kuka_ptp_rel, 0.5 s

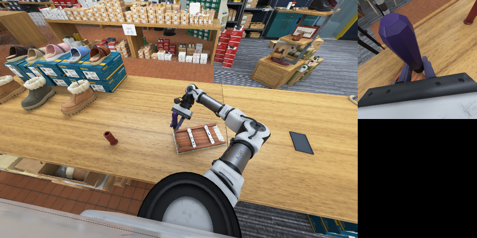R joints 43 80 -94 89 -50 100 76, 640 100 149, -70 35 -62, 45 89 0, 27. Torso joints 669. Base. Head 9 50. Camera 246 12 696, 64 10 -77, 16 -99 0

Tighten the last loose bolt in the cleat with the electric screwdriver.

GRIP(0.0)
